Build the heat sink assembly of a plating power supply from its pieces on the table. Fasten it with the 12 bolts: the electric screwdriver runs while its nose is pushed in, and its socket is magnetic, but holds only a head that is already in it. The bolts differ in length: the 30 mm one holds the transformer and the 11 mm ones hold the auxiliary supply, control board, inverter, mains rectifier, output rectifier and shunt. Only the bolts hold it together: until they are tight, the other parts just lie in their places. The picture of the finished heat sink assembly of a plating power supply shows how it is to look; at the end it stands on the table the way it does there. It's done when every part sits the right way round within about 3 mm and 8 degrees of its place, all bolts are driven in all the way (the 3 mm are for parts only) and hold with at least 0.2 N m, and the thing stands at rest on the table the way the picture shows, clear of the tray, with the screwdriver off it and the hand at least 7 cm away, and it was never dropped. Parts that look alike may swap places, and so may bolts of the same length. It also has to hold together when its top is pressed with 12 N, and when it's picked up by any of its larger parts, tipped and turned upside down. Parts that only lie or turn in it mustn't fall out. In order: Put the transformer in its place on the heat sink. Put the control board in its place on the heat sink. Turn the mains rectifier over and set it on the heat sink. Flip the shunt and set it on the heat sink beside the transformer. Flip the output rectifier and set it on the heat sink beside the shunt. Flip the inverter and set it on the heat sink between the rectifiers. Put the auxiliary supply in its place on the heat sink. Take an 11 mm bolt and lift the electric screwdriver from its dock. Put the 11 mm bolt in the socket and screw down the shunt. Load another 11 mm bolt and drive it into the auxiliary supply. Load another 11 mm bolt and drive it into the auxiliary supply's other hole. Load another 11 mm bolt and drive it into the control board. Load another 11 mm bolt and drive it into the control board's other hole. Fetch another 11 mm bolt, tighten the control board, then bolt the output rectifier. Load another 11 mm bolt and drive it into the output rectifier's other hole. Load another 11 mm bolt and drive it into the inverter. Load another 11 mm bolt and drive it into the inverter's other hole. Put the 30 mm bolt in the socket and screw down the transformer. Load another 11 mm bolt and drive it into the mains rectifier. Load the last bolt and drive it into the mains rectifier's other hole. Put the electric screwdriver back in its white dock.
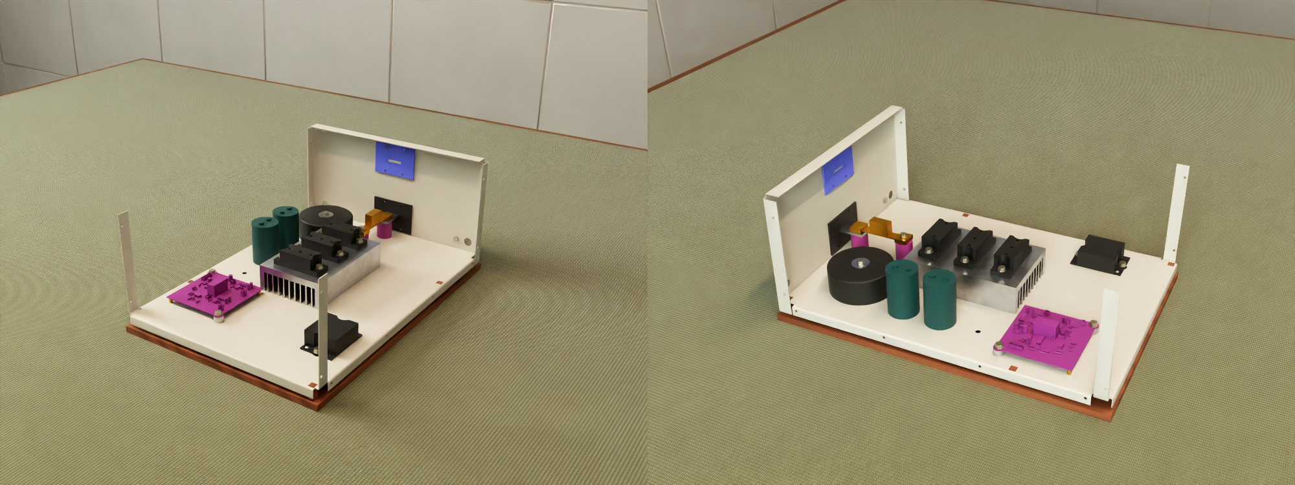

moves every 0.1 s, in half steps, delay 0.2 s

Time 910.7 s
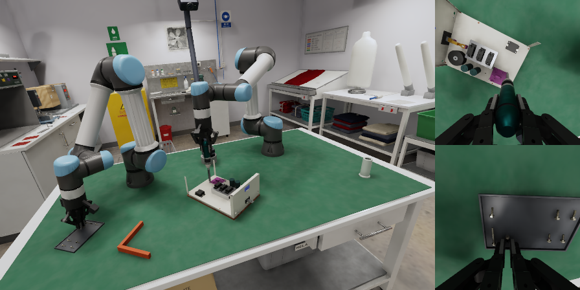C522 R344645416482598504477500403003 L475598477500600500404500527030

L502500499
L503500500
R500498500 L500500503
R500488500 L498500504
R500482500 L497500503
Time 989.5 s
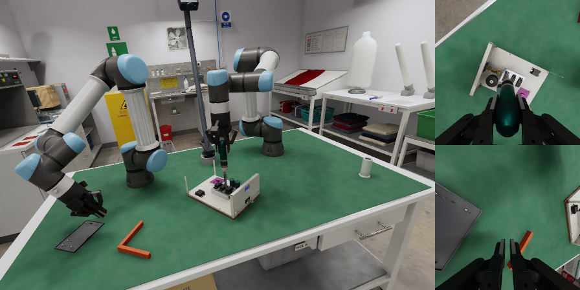C522 R374628409541589521582454534008 L495587444500600499404500528030

R467504486482470510500 L500508500
R467506486482470510500 L500504500
R467506486482468510500
R467506489482468510500
R468506488482468510500
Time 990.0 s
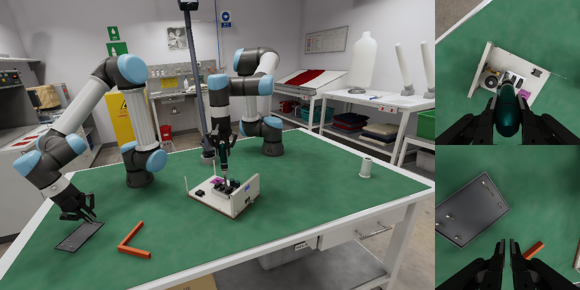C522 R364630406529595515570468564008 L495590444500600499404500528030

R467508486485468510500
R467510486486468512500
R467510486488468513500
R465510488488468513500
R468514488488466513500
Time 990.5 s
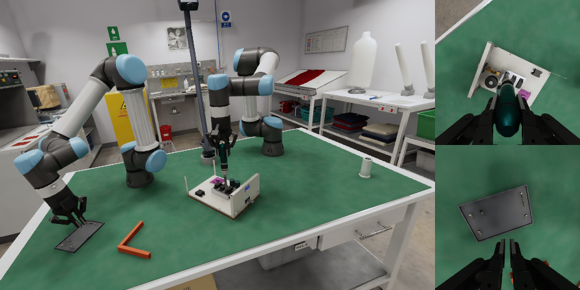C522 R355632402516598508549485586008 L495590444500600499404500528030

R468516488489466515500
R470520487491470514500
R472524490492474512500
R482530494495482507500
R492530497498492504500
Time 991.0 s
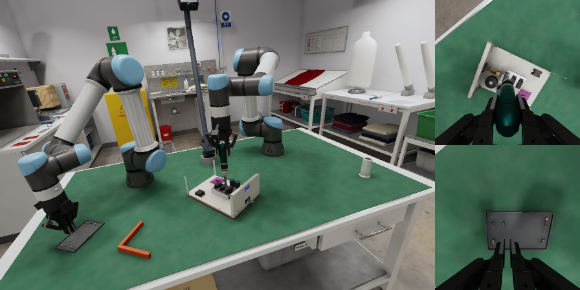C522 R346636399503600501522498598008 L495590444500600499404500528030

R497528500
R500520500498498501500
R500512500
hold
hold
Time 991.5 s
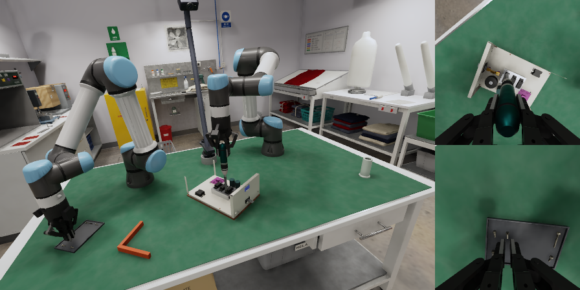C522 R344643398500600500515500599008 L495590444500600499404500528030

hold
hold
hold
hold
hold
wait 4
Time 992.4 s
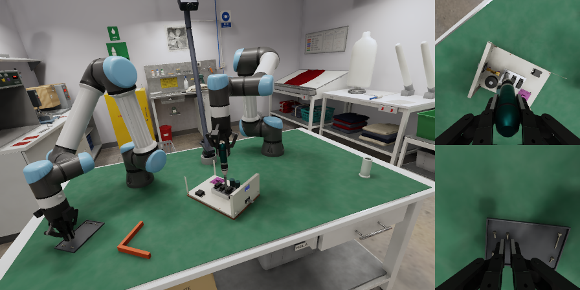C522 R344643398500600500515500599008 L495590444500600499404500528030

hold
hold
hold
hold
hold
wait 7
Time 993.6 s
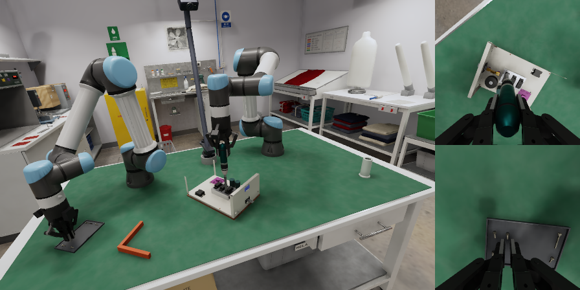C522 R344643398500600500515500599008 L495590444500600499404500528030

hold
hold
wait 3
R500506500 L500500500
R500512500 L500504500
R500512500 L500506500
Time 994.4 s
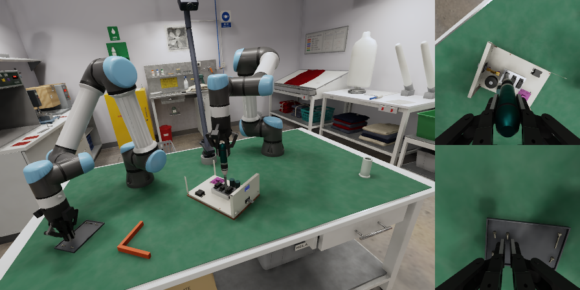C522 R344643398500600500515500599008 L495590444500600499404500528030

R500508500 L500504500
R500506500 L500504500
R500504500
R500502500 L498502501
R500502500500498500495 L498502501
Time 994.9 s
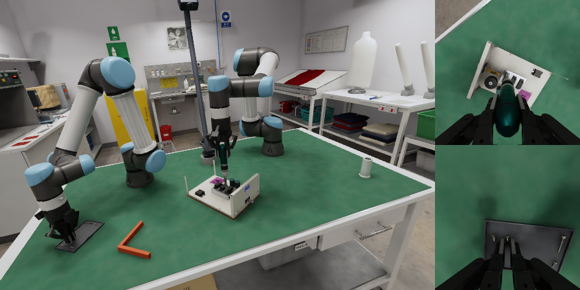C522 R344646398500600500515500599008 L495592444500600499404500528030

L500504500
R500502500500500500494 L501504502
L502502499
hold
L502500499
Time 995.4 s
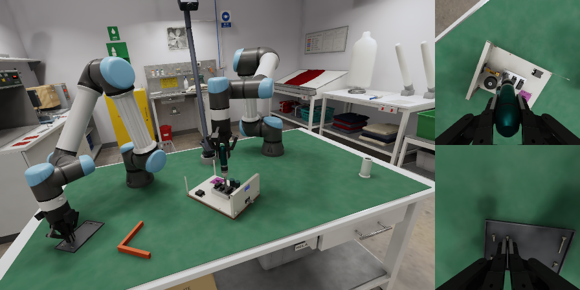C522 R344646398500600500515500599002 L495593444500600499404500528030

L503500503
R500494500 L501500504
R500486500 L497500503
R500480500
R500482500 L496500498
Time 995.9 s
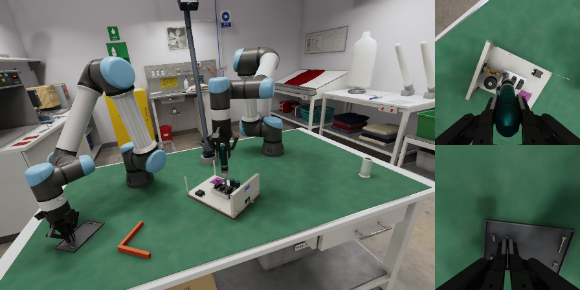C522 R344646398500600500515500599002 L496593445499600499404499527030

R500488500 L499500496
R500496500 L502500496
hold
L501500502
L500500503
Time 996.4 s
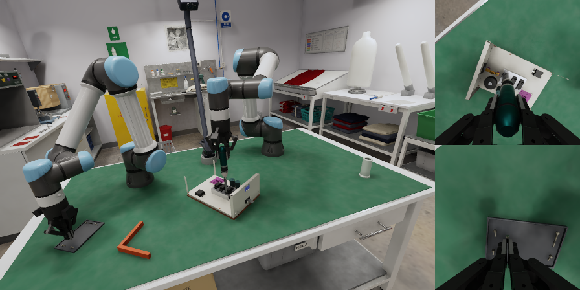C522 R344642398500600500515500599002 L495593444500600500404500528030

hold
hold
hold
hold
hold
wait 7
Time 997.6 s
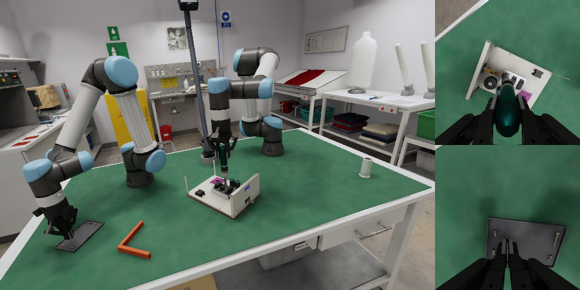C522 R344642398500600500515500599002 L495593444500600499404500528030

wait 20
R501498502
R504484502502504499500 L500504500
R508470503502510496500 L500506500
R517466507502518490500 L500508500
R523470512502528487500 L500510500
R527478513504532486500
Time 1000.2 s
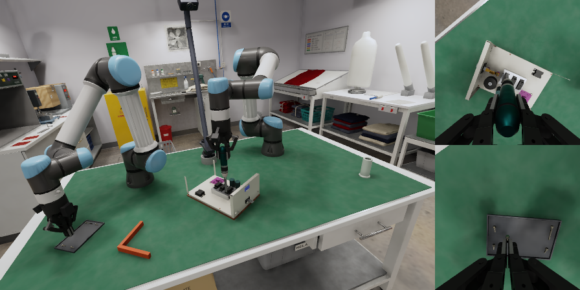C522 R346638399502600500520499598002 L495593444500600499404500528030

R530484513507532483500
R532488512508534482500
R532490515508534482500 L500508500
R532490515507532483500
R530492513510532484500
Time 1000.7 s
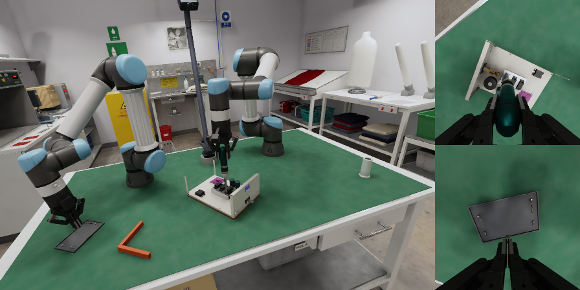C522 R354633402516599502548490587002 L495594444500600499404500528030

R530492513512534484500
R530494513512532484500
R530494513511532485500
R530494513512532484500 L500508500
R529494515515530484500
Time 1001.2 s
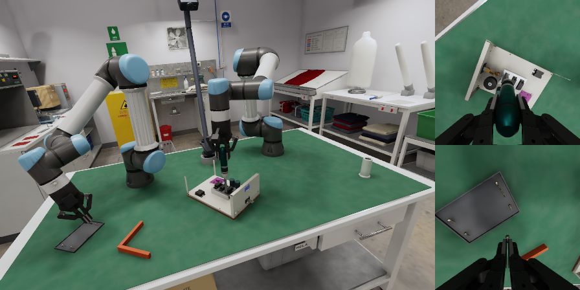C522 R363630406532595504570474566002 L495594444500600499404500527030

R529496515515530484500
R530496513517530486500
R530494513517528486500
R530494513518528484500
R530496513519530486500 L500508500
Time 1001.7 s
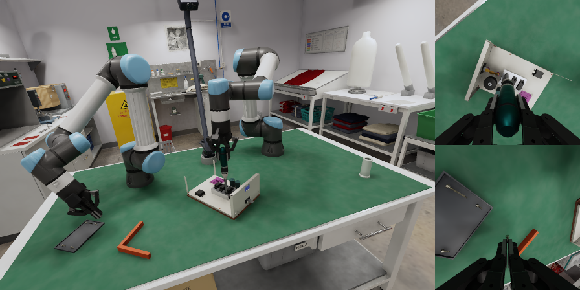C522 R371629410546589506581456539002 L495594444500600499404500527030

R530496513521530484500
R530494513521528484500
R529494515522526486500
R529496515522526486500
R530496513524526485500
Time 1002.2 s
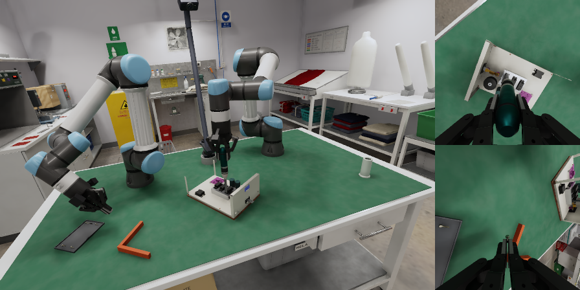C522 R379627414559580507580441506002 L495594444500600499404500527030

R530494513525526486500
R530494513525524486500 L500508500
R530494513525522486500
R530494513527522485500
R529494515528522486500
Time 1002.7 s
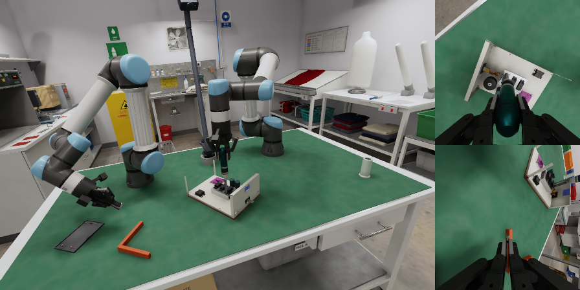C522 R388626418571570509570433473002 L495595444500600499404500527030

R529496515528522486500
R530496513528522486500
R529494512528520486500 L500508500
R529494515529518488500
R530494513531518487500
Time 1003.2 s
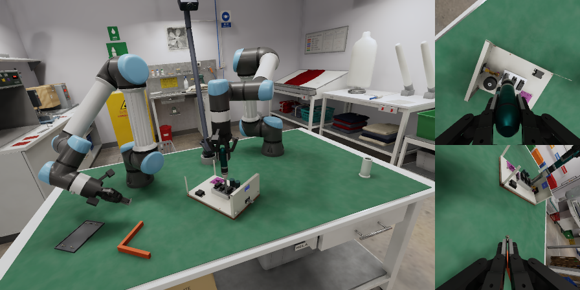C522 R396624421581558510552437443002 L495595444500600499404500527030

R530494513531516487500
R530494513531516487500
R532494515532516488500
R532494515534514487500
R533496514534514487500
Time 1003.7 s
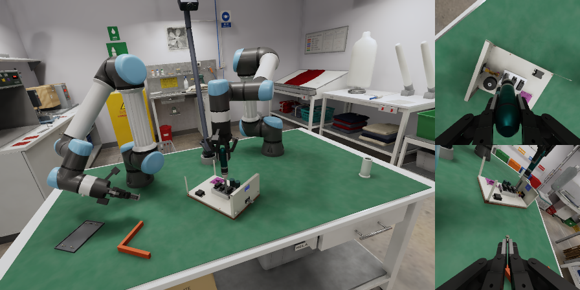C522 R404623425589545511534452419002 L495595444500600499404500527030

R533496514534512487500
R534494515534512487500
R536496514534512487500
R539496514532510488500
R540498516531508489500
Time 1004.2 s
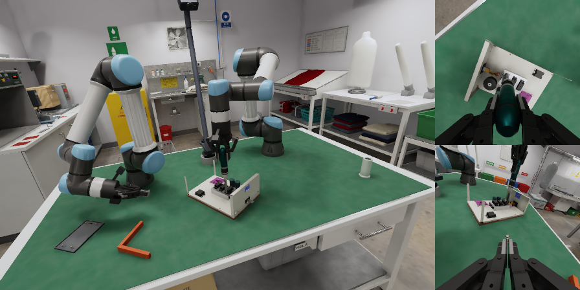C522 R414621429595530512519478404002 L495595444500600499404500527030

R540498513526506490500
R538502510518504493500
R533504508510502496500
R525504505
R515502502
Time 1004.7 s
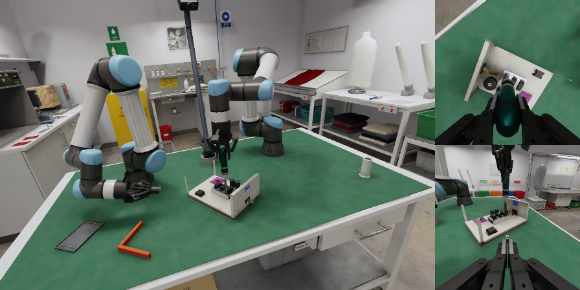C522 R425621432597519512513499401002 L495595444500600499404500527030

R506502500
R503500500
hold
hold
hold
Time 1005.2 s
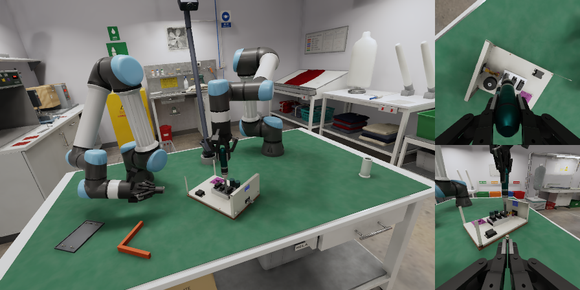C522 R428621433597519512512500401002 L495595444500600499404500527030

hold
hold
hold
hold
hold
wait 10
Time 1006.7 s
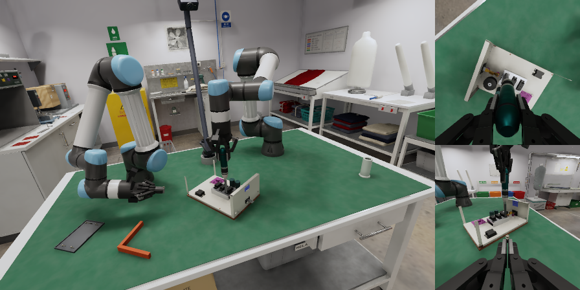C522 R428621433597519512512500401002 L495595444500600499404500527030

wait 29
L500504500
L500488500
L498468501
L489452499500494500500
L473442497500486500500
L455446491500476500500
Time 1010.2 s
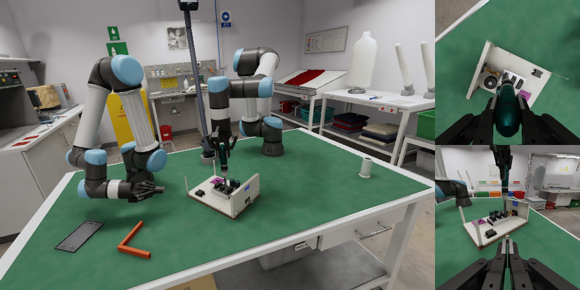C522 R428621433597519512512500401002 L495590444500600499404500527030

L437452489500468500500
L429460488501464502500
L427468486501464502500
L427472486500464500500
L429474488500464500500
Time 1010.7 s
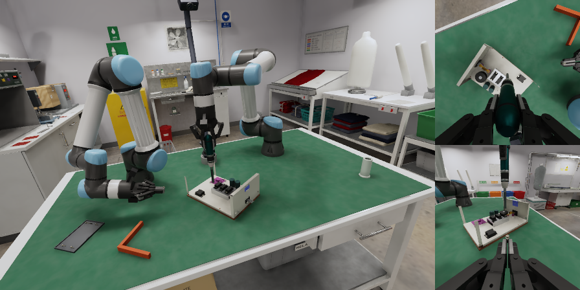C522 R428621433597519512513500401002 L480578442500600499400500500030

L429474488498462501500
L427474486500462503500
L426474488500464503500
L427476486500464500500
L429476488500464500500
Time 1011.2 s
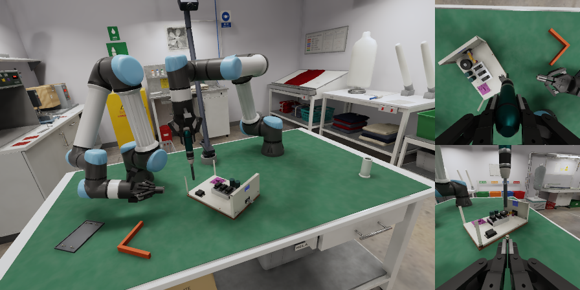C522 R428621433597519512512500401002 L460571438500600499406500465030

L429478488500464500500
L427480486498462501500
L427486486498464501500
L437496489500470500500
L450506491501474502500
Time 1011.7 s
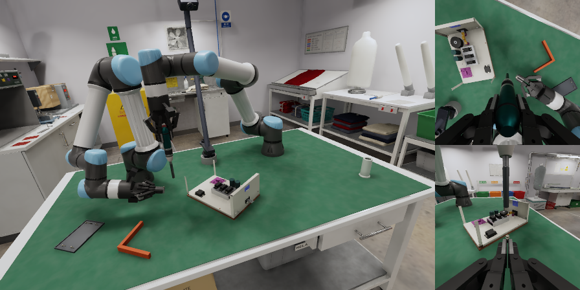C522 R428621433597519512512500401002 L440565435501600499424500435030

L471518494501482502500
L485524498
L494524500
L500516500
hold
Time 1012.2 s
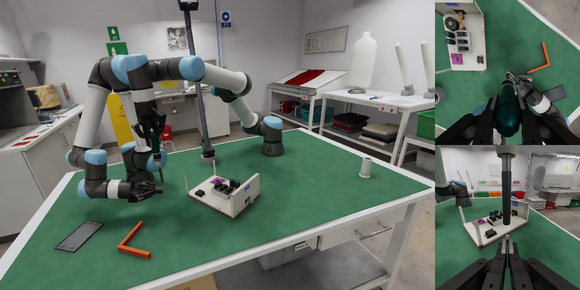C522 R428621433597519512512500401002 L430569433501600499436500423030

L500500500
hold
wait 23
L500502500
L502510499
L502514499
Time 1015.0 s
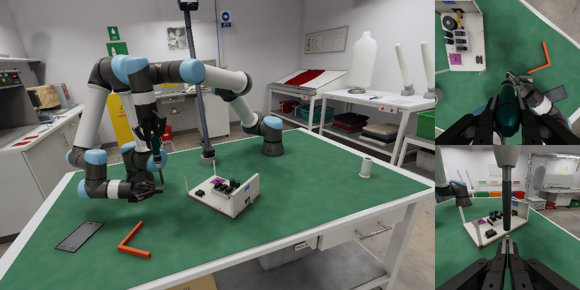C522 R428621433597519512512500401002 L431571433501600499436500423030

L502510499
L500506500
hold
L498502501
L500500500
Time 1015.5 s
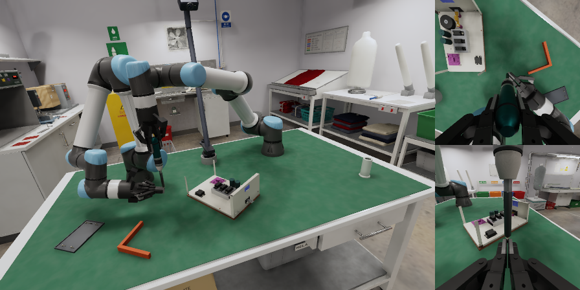C522 R428621433597519512512500401002 L431574433501600499436500423030

hold
L500500500
L500502500
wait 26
L500500500
L500498500
L500496500500504500500
L500498500500516500500
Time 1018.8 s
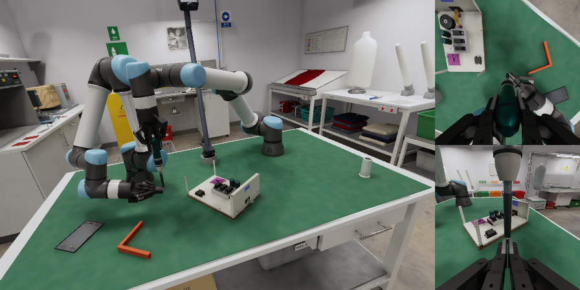C522 R428622433597519512512500401002 L431574433501600499436500423030

L500500500500526500500
L500500503500528500500
L500500503498528501500
L498500501500528500500
L499498498500522500500
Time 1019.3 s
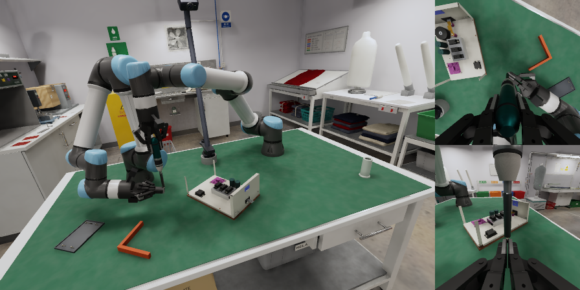C522 R428622433597519512513500401002 L431574433500600499422499437030

L500498500500512500500
L502496499500508500500
L500498500500516500500
L501500502500524500500
L498500501500528500500
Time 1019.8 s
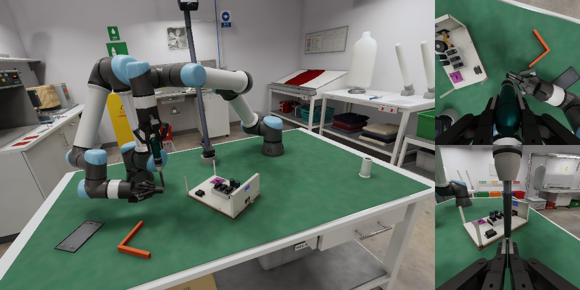C522 R428621433597519512512500401002 L431574433500600499413500451030

L500500500500528500500
L500500500500528500500
L502498499500528500500
L500498500500528500500
L501498502500528500500
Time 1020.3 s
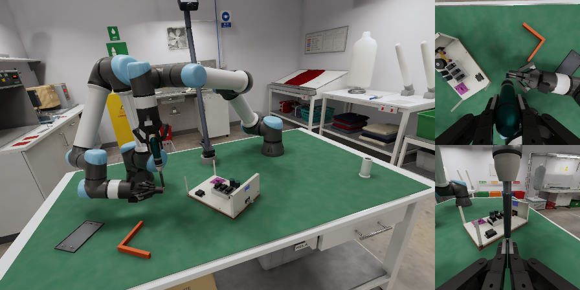C522 R428621433597519512512500401002 L431574434500600498403500475030

L500498503500528500500
L500498500500528500500
L499498498500528500500
L502498499500528500500
L501498502500528500500
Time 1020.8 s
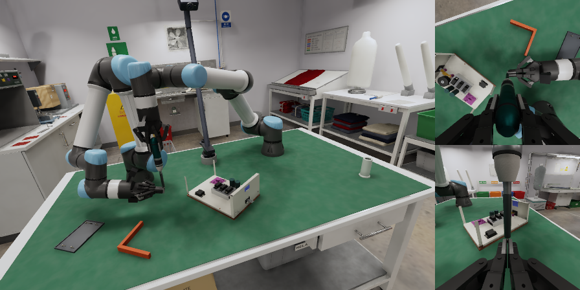C522 R428621433597519512512500401002 L431574434500600498400500502030

L501498502500528500500
L500498500500528500500
L499498498500528500500
L500498500500528500500
L500498500500522500500
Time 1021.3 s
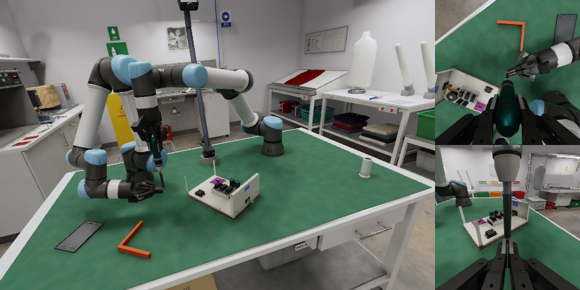C522 R428621433597519512512500401002 L431574434499600498404499528030

hold
L500500500501500502500
L500500500501492502500
L498500501500486500500
L500498500500484500500
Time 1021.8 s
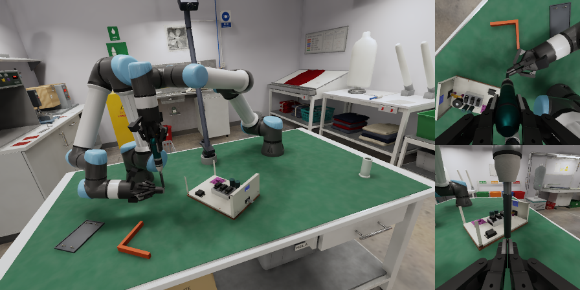C522 R428621433597519512513500401002 L431574433499600499408499539030

R500500500 L500498500501484502500
L500498500501482502500
hold
L500498500500500500500
L500498500500506500500
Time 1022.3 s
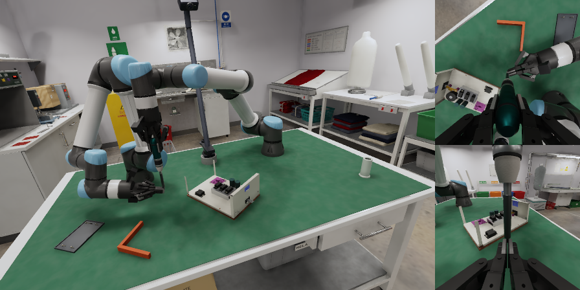C522 R428621433597519512513500401002 L431574434499600499403499525030

hold
hold
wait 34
R500500500500500500514
R500500500500500500511
hold
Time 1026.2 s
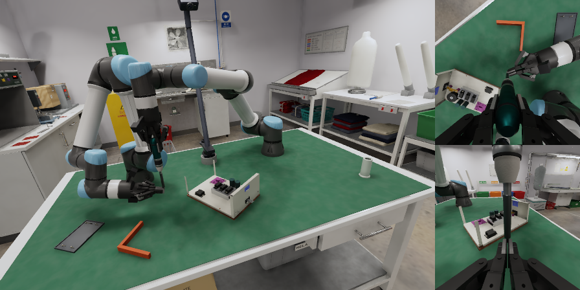C522 R428621433597519512512500401002 L431574434499600499404500527030

hold
hold
hold
hold
hold
hold
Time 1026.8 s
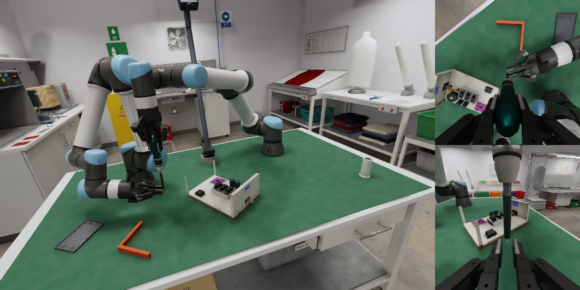C522 R428621433597519512512500401017 L431574434499600499404499527030

R486500499 L500492500
R465498496 L500480500
R451496492494498502500 L504470502
R450498491482496507500 L508468503
R454502493474492510500 L519472507
R458504491468490512495 L535478512
R462504490466488513500 L547486517
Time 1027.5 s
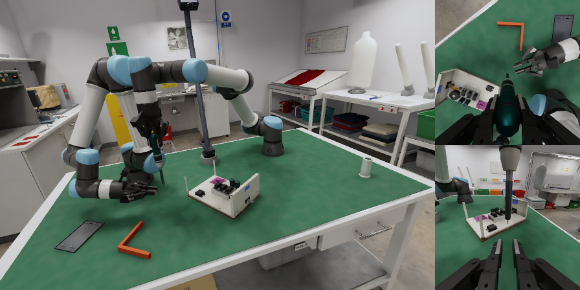C522 R419621432597522512513494401017 L432569434499600498404499527030

R465504490466488513500 L559494523
R468506494466486513500 L568500526
R469506492466486513500 L570504526
R469506492468484515500 L570508526500500500500
R472506492468484515500 L569512525
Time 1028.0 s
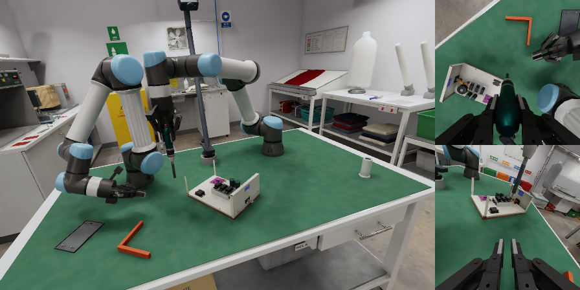C522 R408622430592537513526467409012 L445567439499600499404499527030

R472506492468482515500 L569510525
R473506494469482513500 L570510526
R473506494469480513500 L569510527
R473506494469480513500 L568512526
R473506494471478515500 L569512527
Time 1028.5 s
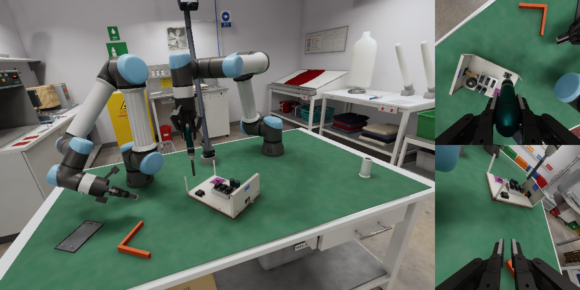C522 R400624428585552513544446428012 L465570446498600499404499527030

R475506493473478515500 L568512526
R475506493474478512500 L566514524
R473506494474476512500 L568520526
R473506494475476514500 L561522521
R475504493473474515500 L551526519
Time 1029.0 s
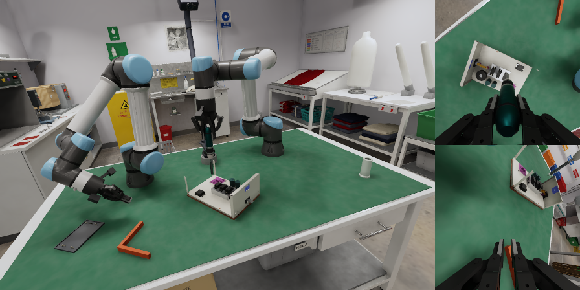C522 R393626426575565513564436456012 L483574453498600499404499527030

R475504493475474514500 L536530514
R473506494478472514500 L521532509
R473506494478472514500 L511532504
R475506493478472514500 L503528500
R475506495479470516500 L500524500
